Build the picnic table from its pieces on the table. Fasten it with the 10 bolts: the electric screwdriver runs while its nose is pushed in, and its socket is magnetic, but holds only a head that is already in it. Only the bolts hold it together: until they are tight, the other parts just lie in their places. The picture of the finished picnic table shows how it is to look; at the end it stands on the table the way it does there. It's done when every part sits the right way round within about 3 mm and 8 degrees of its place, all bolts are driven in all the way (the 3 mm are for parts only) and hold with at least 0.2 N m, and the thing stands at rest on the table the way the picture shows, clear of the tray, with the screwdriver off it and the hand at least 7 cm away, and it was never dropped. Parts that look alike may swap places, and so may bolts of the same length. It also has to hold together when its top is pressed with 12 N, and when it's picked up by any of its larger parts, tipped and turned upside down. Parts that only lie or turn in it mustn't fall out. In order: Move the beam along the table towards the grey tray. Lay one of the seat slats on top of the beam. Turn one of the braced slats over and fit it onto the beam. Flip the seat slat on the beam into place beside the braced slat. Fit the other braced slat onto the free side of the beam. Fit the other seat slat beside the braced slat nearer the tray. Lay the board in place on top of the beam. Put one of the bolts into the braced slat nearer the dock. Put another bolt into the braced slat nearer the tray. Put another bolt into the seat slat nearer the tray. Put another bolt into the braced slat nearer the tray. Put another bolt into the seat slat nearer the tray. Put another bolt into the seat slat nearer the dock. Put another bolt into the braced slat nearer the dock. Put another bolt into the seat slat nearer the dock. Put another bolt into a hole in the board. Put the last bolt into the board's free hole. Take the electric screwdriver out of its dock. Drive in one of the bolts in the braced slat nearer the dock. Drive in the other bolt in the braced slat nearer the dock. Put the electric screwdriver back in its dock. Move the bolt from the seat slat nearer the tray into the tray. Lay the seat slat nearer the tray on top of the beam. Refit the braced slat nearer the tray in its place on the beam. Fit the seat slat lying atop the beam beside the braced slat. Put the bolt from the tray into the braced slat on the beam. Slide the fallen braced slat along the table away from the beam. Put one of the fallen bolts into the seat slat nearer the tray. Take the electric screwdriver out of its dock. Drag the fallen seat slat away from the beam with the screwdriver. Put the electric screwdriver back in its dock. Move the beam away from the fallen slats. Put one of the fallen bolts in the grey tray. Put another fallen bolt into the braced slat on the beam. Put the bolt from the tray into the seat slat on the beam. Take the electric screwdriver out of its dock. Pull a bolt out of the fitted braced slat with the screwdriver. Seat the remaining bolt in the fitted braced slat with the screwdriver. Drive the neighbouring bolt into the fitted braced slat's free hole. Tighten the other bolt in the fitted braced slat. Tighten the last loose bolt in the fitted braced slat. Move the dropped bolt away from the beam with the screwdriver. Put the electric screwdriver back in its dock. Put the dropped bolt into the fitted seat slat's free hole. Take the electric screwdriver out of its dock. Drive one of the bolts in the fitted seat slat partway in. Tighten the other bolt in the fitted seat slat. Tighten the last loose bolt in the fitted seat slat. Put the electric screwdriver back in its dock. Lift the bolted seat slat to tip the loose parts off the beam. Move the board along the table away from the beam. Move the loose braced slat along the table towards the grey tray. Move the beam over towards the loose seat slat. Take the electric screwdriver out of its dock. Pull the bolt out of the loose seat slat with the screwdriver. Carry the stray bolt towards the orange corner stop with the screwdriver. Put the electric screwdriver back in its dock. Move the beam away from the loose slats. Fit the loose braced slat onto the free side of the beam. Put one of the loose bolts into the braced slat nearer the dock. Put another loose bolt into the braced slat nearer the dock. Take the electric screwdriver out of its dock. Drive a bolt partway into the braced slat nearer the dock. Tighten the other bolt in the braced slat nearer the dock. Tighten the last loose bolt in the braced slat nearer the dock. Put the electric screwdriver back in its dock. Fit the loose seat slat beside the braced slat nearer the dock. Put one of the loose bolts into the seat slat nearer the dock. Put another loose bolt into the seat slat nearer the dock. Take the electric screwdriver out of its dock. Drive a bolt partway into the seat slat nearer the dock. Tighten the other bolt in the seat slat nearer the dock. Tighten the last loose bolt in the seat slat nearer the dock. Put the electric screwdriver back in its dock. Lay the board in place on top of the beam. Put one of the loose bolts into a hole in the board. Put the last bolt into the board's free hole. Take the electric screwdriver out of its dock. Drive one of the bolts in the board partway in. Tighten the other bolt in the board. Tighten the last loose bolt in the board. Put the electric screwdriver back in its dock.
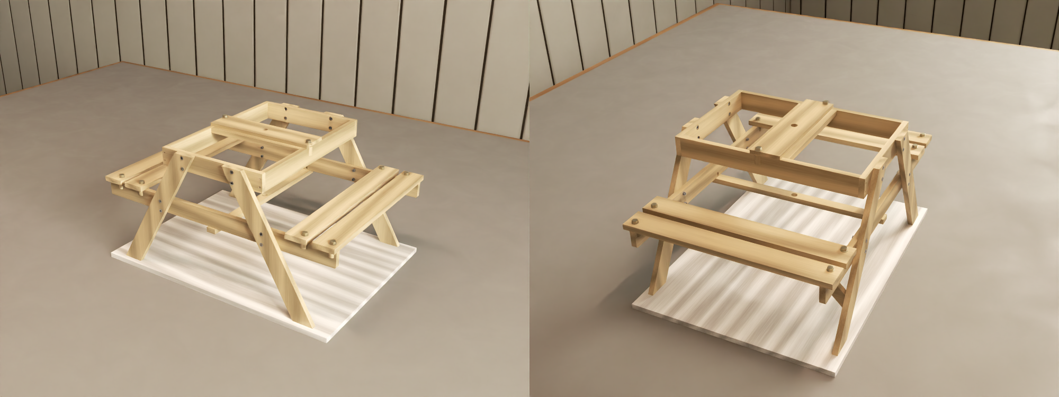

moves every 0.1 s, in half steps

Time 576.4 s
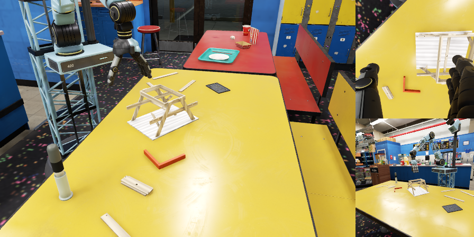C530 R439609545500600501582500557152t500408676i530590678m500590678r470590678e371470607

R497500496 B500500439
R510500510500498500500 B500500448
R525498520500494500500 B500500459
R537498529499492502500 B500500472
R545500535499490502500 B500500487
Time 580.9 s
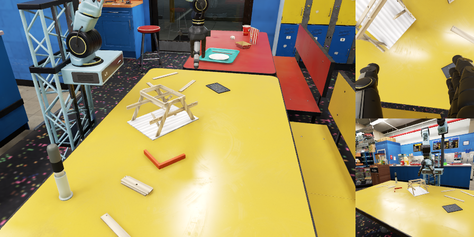C530 R524608611500600500511500599152t500408676i530590678m500590678r470590678e433470595

R501500469500506500500
R500500484500504500500
hold
hold
hold
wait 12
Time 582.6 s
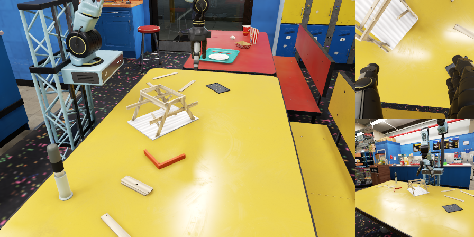C530 R524609607499600500515500599152t500408676i530590678m500590678r470590678e433470594

R494502494500502500500t500501500i500499500m500499500r500499500
R484506487500506500500t500505502i500497501m500497501r500497501
R469510474500514500500t500510504i500495502m500495502r500495502
R453516461500522500500t500513504i500493502m500493502r500493502
R439520449500526500500t500510503i500495501m500495501r500495501
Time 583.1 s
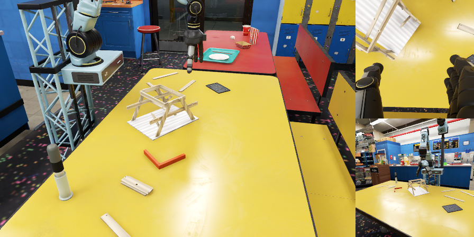C530 R518611601499600500524500597147t500415679i530586680m500586680r470586680e429468594

R433522444500530500500t500505502
R428524439500532500500t500490496i500505498m500505498r500505498
R425524437500532500500i500506498m500506498r500506498
R423526436500532500500
R425528437499534502500
